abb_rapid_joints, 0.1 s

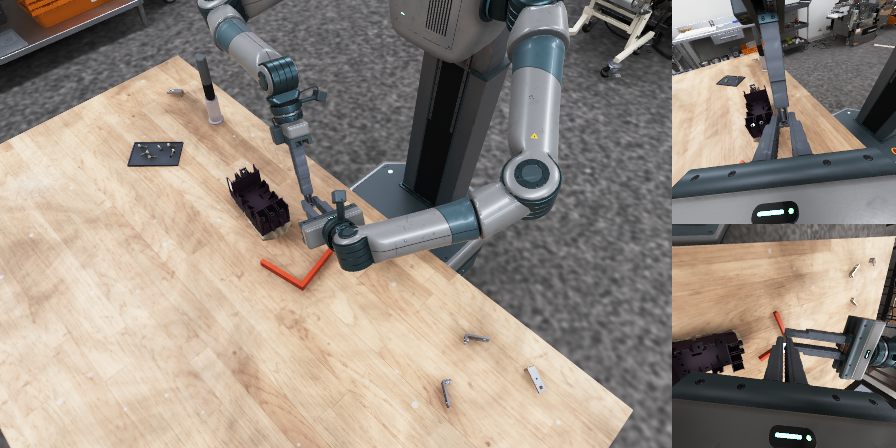R joints 74 21 -81 103 -109 67 -79, 606 80 198, 17 46 -87, 30 82 49, 4. L joints 72 39 -90 74 144 -69 85, 615 106 172, -30 -82 -49, -94 34 0, 18. Torso joints 745. Base. Camera 1073 665 1083, -41 -42 -81, -72 69 0
T_ROB_R: MoveAbsJ [74.4,21.3,-80.7,103.5,-109.3,67.4,-79.1], vmax, fine, tool0;
T_ROB_R: g_MoveTo 4.0;
T_ROB_L: MoveAbsJ [72.3,39.0,-90.3,74.0,143.6,-68.6,84.6], vmax, fine, tool0;
T_ROB_L: g_MoveTo 17.5;
Set_torso [744.7];
Set_base [0.0,0.0,0.0];

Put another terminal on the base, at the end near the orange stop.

T_ROB_R: MoveAbsJ [74.4,21.3,-80.8,103.5,-109.3,67.4,-79.1], vmax, fine, tool0;
T_ROB_R: g_MoveTo 0.2;
T_ROB_L: MoveAbsJ [72.3,39.1,-90.3,74.2,143.6,-68.6,84.7], vmax, fine, tool0;
T_ROB_L: g_MoveTo 50.5;
Set_base [-0.1,0.2,0.0];
